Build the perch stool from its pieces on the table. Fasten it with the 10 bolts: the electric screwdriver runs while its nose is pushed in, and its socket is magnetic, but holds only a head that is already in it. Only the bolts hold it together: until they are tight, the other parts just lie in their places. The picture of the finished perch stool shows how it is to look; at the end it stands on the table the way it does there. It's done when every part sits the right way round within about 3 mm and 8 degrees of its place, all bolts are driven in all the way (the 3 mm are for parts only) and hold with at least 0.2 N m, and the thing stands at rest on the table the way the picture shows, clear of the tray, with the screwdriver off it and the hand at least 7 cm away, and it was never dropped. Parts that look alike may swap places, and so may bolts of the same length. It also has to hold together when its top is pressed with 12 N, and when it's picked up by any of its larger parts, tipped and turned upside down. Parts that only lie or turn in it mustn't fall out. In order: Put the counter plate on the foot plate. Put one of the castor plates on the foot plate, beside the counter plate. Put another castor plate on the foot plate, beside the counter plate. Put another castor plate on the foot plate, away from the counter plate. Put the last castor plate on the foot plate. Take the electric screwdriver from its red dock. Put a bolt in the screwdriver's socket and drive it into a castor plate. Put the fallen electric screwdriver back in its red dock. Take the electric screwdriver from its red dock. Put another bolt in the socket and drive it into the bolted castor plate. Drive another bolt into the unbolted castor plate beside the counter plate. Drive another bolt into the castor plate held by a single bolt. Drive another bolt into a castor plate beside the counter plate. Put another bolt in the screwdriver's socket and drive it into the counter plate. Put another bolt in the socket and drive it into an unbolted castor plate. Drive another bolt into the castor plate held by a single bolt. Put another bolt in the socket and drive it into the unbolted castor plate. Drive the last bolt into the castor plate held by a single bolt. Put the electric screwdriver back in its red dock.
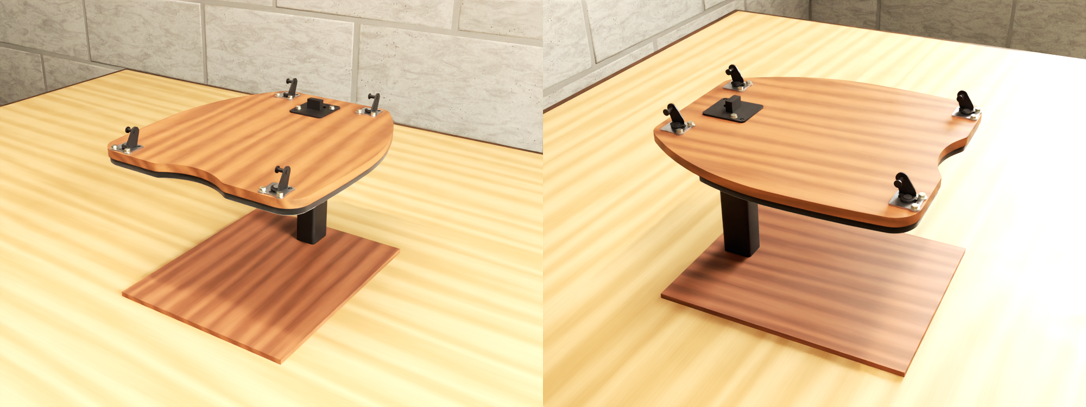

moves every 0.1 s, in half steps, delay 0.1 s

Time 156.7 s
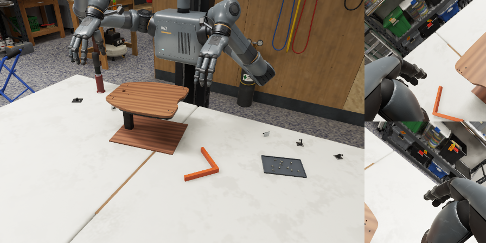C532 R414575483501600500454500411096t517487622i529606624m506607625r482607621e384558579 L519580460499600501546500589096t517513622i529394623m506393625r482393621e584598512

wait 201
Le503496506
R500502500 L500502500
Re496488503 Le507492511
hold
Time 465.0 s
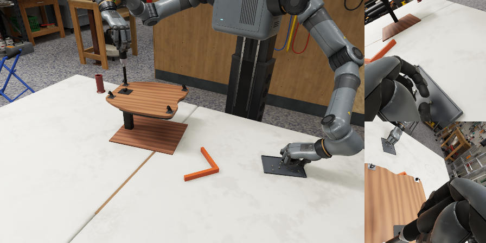C532 R440568500498600494562496421019t511527622i525563625m506561624r486543557e456556594 L601654431503597525593507463000t517465607i525442609m506456575r487459567e650572481

R526466489500512500500
R547470478500520500500t508535486
R571474466500526500500
R586480460500526500500
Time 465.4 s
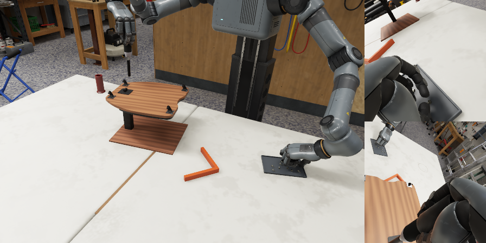C532 R450562495497600494550496414018t511527622i525563625m506561624r486543557e456555594 L601654431503597524593507463000t517465607i525442609m506456575r487459567e650572481

R594484457500526500500t508535486
R594486459500528500500
R594486459498528500500t508535486
R594486459498526500500
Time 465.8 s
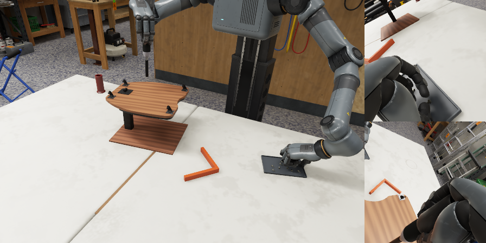C532 R470559485496600495531497405018t510527622i525563625m506561624r486543557e457556588 L601654431503597524593507463000t517465607i525442609m506456575r487459567e650572481

R594486459500526500500t508535486 L500500500
R596490458500528500500
R596496456498528500500
R592502457498528498500
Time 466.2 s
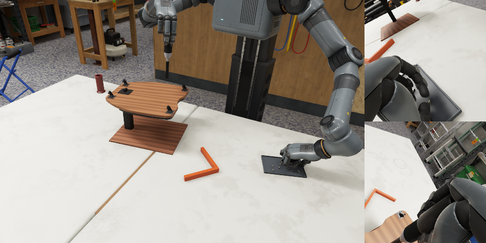C532 R491557476494600496510497401018t508528622i525562625m506561624r486543557e458556573 L601654431503597524593507463000t517465607i525442609m506456575r487459567e650572481

R588512461500526498500
R587526464500526500500
R583536468498528500500
R577544467498528500500
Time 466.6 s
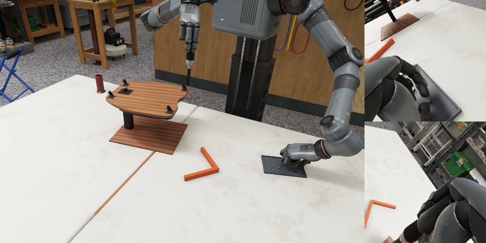C532 R510563467494600497489496401018t508528622i525562625m506561624r486543557e465557558 L601654431503597524593507463000t517465607i525442609m506456575r487459567e650572481

R564544470500526500500
R554542474500526500500
R538538483500524500500
R521536493500518500500t511534486
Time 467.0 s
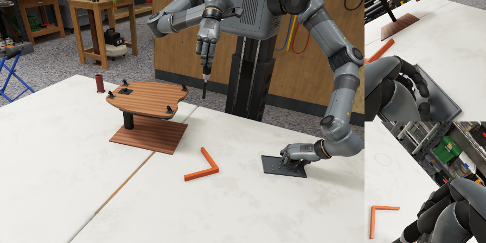C532 R522572461493600498470496405018t508528622i525562625m506561624r486543557e474560548 L601655431503597524593507463000t517465607i525442609m506456575r487459567e650572481

R510528499498512500500
R502512502498506500500
R500502502
hold
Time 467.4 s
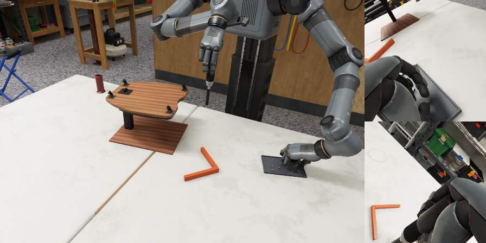C532 R523576461493600498464495407018t509528622i525563625m506561624r486543557e476562548 L601654431503597524593507463000t517465607i525442609m506456575r487459567e649572481

Ri498481492
hold
hold
L500502500
L500504500
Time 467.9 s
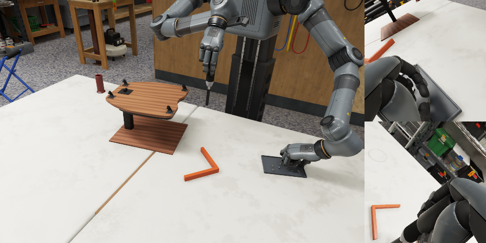C532 R523576461493600498464496407018t509528622i525563625m506561624r486543557e476562548 L601655431503597524593507463000t517465607i525442609m506456575r487459567e649572481

L500504502
L500504502
L502504500
L502502500
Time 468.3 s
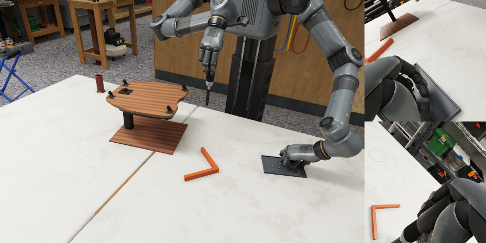C532 R523576461493600498464496407018t509528622i525563625m506561624r486543557e476562548 L601656431503597524593507463000t517465607i525442609m506456575r487459567e649573481

L502502502
L500504502
L500504500
L500500500
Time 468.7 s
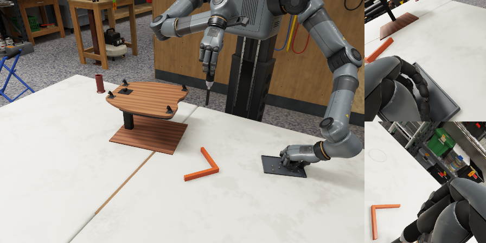C532 R523576461493600498464496407018t509528622i525563625m506561624r486543557e476562548 L601656431503597524593507463000t517465607i525442609m506456575r487459567e649573481

hold
hold
Lt500501501
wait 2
Rt510534487
Lt500495500i500505500
hold
